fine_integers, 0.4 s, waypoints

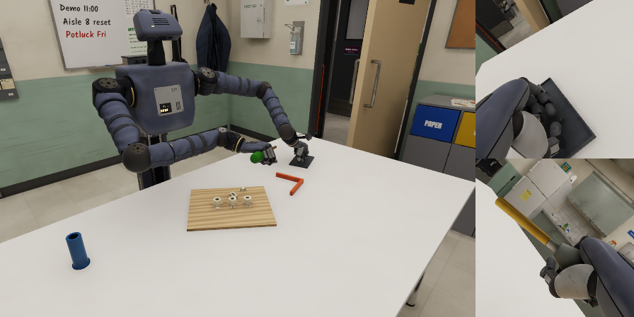R 583 130 163, 58 16 -80, 66 49 57, 0, tips 36 62 103, 19 35 72, 5 33 72, -9 28 69, -21 28 68. L 446 542 11, 16 9 -98, 15 -99 -6, 3, tips 17 -34 106, 18 -60 108, 6 -44 74, -10 -40 66, -22 -39 60. Camera 1186 -616 624, -66 63 -41, 69 73 0
58306,13017,16295,12529,22946,6098,0,3594,6244,10306,1944,3456,7244,548,3280,7242,-871,2837,6889,-2092,2767,6754,44637,54162,1078,-30456,-2268,-2488,282,1709,-3400,10632,1830,-5993,10778,596,-4370,7392,-1015,-4029,6572,-2151,-3895,5966

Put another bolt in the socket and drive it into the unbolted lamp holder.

58243,12996,16413,12533,22970,6051,0,3435,6571,10196,2190,4556,5545,449,4281,5642,-1005,4241,5031,-2206,4068,4458,44780,54276,-414,-30426,-2139,-2628,287,1697,-3388,10638,1801,-5890,10780,586,-4393,7408,-1019,-4046,6573,-2128,-3892,5970
